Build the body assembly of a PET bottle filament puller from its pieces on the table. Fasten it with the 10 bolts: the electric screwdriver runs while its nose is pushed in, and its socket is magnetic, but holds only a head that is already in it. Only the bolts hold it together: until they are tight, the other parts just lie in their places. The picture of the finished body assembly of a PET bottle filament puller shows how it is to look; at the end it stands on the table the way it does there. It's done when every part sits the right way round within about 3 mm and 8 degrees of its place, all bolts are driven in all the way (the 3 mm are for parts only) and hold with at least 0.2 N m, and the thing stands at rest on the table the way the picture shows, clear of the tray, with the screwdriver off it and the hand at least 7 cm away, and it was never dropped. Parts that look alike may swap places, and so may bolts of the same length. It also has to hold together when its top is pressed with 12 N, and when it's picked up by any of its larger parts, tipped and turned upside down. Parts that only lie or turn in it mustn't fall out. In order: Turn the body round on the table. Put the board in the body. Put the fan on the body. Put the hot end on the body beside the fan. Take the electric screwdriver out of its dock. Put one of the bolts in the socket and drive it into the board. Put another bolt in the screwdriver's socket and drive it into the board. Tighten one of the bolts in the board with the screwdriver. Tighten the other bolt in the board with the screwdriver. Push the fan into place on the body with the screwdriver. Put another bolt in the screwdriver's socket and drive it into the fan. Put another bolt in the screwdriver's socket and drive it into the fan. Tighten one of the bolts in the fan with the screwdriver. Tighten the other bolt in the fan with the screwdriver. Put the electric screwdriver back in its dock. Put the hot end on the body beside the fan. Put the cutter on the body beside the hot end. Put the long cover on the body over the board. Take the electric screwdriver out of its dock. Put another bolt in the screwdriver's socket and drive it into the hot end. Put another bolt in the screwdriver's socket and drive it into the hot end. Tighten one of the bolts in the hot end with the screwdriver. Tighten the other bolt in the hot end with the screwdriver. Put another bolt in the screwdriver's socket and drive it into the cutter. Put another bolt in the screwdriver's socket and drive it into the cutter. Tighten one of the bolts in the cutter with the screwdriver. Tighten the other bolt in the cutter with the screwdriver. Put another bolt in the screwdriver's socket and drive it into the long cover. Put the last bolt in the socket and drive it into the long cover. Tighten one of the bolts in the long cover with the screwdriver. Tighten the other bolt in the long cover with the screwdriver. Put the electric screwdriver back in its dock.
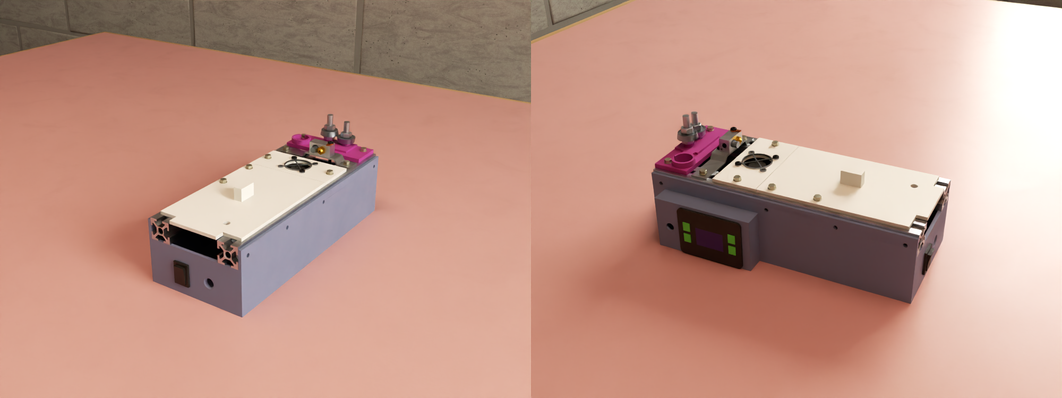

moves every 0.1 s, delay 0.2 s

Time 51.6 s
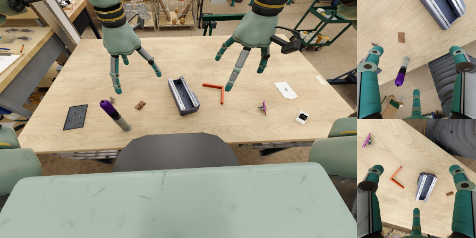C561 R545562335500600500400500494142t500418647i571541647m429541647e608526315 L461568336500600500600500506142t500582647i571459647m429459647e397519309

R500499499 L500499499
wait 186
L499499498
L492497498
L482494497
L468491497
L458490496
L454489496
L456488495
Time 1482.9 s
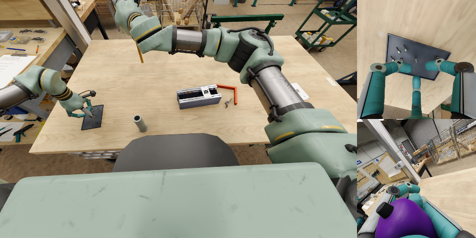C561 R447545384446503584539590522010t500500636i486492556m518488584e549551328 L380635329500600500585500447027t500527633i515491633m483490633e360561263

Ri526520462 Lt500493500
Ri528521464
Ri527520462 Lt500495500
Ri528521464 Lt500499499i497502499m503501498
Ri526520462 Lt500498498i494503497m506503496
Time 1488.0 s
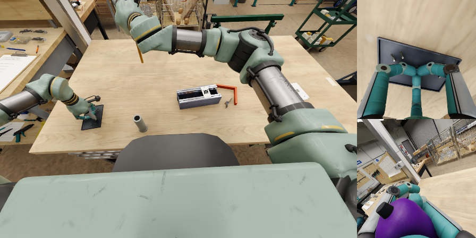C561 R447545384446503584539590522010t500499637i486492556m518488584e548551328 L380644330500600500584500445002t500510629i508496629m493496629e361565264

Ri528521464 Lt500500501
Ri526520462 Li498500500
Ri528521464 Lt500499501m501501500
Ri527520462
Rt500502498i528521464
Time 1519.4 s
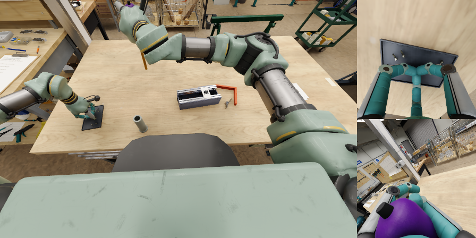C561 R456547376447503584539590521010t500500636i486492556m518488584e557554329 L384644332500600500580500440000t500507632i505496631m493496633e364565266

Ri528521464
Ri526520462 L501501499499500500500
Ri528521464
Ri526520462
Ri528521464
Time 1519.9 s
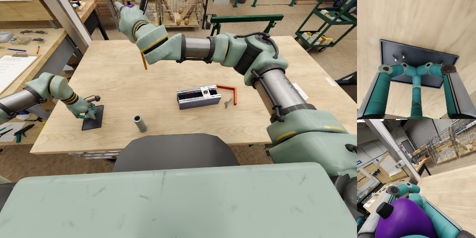C561 R456547376447503584539590521010t500500636i486492556m518488584e556555330 L383644332500600500580500440000t500507632i505496631m493496632e364566267

Rt500503499i526520462
Ri528521464
Ri526520462
Ri528521464
Ri526520462
Ri528521464 L501502498t500497498i497502498m505503497
Ri526520462 L501503498t500499500i499500500m501501500
Ri528521464 L501504498t500501500i501499500m499499500
Ri526520462 Lt500503500i502499500m498498500
Ri528521464 Lt500504500i504498501m497497500
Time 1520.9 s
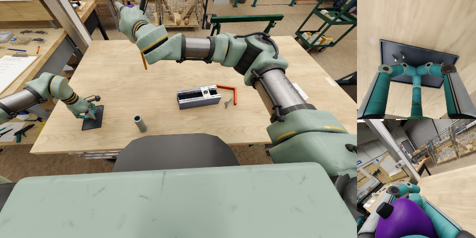C561 R456547376447503584539590521010t500500637i486492556m518488584e556555330 L383644332500600500580500440000t500508632i506496631m492497633e364566267

Ri526520462 Lt500507500i507496502m495497500
Ri528521464 Lt500508500i512493504m493496500
Ri526520462 Lt500507500i514493505
Ri528521464 Li514493506
Ri526521462 Li504499502
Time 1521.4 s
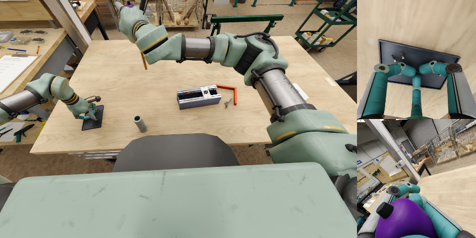C561 R456547376446503584539590521009t500500637i486492556m518488584e557555329 L383645332500600500580500440015t500516632i512492630m486492632e364566267

Ri528521464 L501496499t500501501i500500501m498498501
Rt500502498i526521462 L501490498i498501501
Ri528521464 L501484498m500499500
Ri526520462 L501481499
Ri528521464 L501484499
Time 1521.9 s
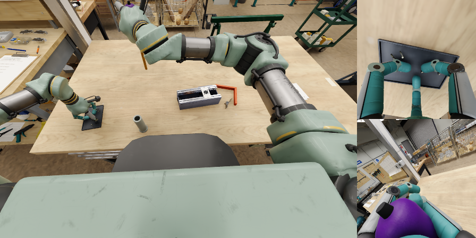C561 R456547376447503584539590521009t500500636i486492556m518488584e557554329 L383644331500600500580500440023t500519633i518490633m483490633e364566266

Ri527520462
Ri528521464
Rt500502500i527520462
Ri528521464
Ri527520462 L501498499
Ri528521464
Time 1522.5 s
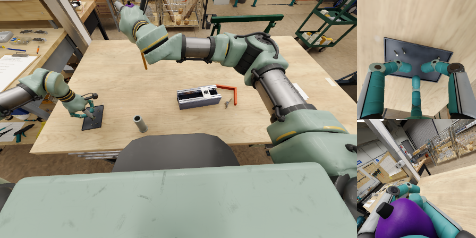C561 R456547376447503584539590521010t500499637i486492556m518488584e557554329 L383640331500600500580500440023t500519633i517490633m484490633e363563266

Ri527520462
Ri528521464
Ri526520462
Ri528521464
Ri526520462
Ri528521464
Ri526520462
Ri528521464
Ri527520462
Ri528521464
Ri526520462
Ri528521464
Ri526520462
Ri528521464
Ri526520462
Ri528521464
Ri526520462
Ri528521464
Ri526520462
Ri528521464 L501497499t500502500i502499500m498499500
R499498504i526520462 L501491499502499498500t500511500i509495499m491495500
R495498511i528521464 L500482499504497495500t500506501i502499500m497499501
R491498518i526520462 L499471499507493490500t500508500i507496500m493496500
R489498520500499500500i528521464 L498463498510489484500t500508503i512493507m488494507
R490498519i526520462 L497466497512487480500t500514510i518490513m482490513
R493498514t500502498i528521464 L498476497513487479500t500525513i523487512m481489511
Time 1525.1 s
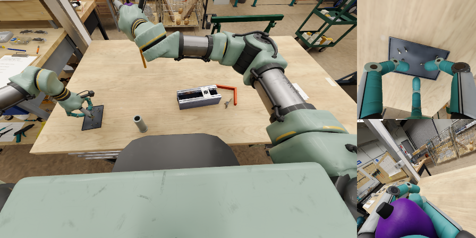C561 R454547379447503584539590521010t500499637i486492556m518488584e555554329 L383634332506600504582498443035t500527634i522488633m478487633e362562262

R497498508i526520462 L499489498510489482500t500525509i523486507m476486507
Ri528521464 L499499499508491486500t500527503i524486502m476486502
Ri527520462 L500502500504495492500t500520500m481489501
Ri528521464 L500501499502497496500t500514500
Ri526520462 L501499499
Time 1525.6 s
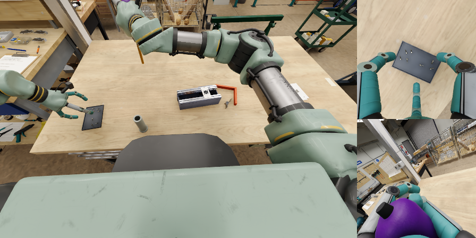C561 R450547386446503584538590522010t500500636i486492556m518488584e552553330 L383626332531592523589481458105t500559647i553469647m448470647e358558249

Ri528521464
Rt500502500i526520462
Ri528521464
Ri527520462
Ri528521464
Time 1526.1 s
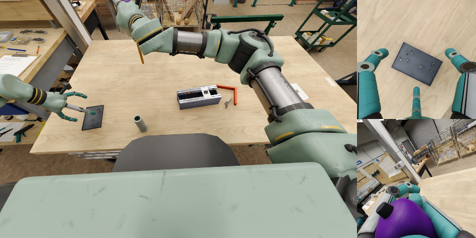C561 R451547386446503584538590522010t500499636i486492556m518488584e552553329 L383626332533591526589479460129t500573647i562464647m437464647e358558247

Ri526520462
Ri528521464
Ri526520462
Ri528521464
Ri526520462
Ri528521464
Ri526520462
Ri528521464
Ri526520462
Ri528521464
Ri526520462
Rt500503499i528521464
Ri527520462
Ri528521464
Ri526520462
Ri528521464
Ri526521462
Ri528521464
Ri526521462
Ri528521464
Ri526520462
Ri528521464
Ri527520462
Ri528521464
Rt500502498i527520462
Ri528521464
Ri526520462
Ri528521464
Ri527520462
Ri528521464
Ri526520462
Ri528521464
Ri526521462
Rt500502500i528521464
Ri526521462
Ri528521464
Ri527520462
Ri528521464
Ri527520462
Ri528521464
Ri527520462
Ri528521464
Ri527520462
Ri528521464
Ri527520462
Ri528521464
Ri527520462
Ri528521464
Ri526520462
Ri528521464
Ri526520462 L501499498499498500500t500491500i493504500m506503500
Ri528521464 L502501497496492500500t500486500i490506500m510506500
Rt500503498i526520462 L503503496491484500500i490506500
Ri528521464 L504505496487475501500t500493500i490506500m509506500
Ri526520462 L504506495485468501500t500497500i490506500m510506500
Ri528521464 L504508494484464502500t500497500i490506500m510505500
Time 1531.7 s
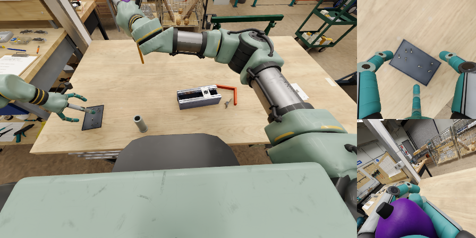C561 R451547386446503584538590522010t500500636i486492556m518488584e552553329 L383628331530592523593476473106t500560647i553470647m446469647e358558248

Ri527520462 L504509494484461503500t500495500i490506500m510505500
Ri528521464 L504509494484459504500t500492500i489506496m510506497
Ri526520462 L505509494485458505500t500491500i489506492m510506494
Ri528521464 L504509494487458506500t500491500i489506487m510506490
Ri526520462 L504508495489460506500t500489495i490506489m511506488
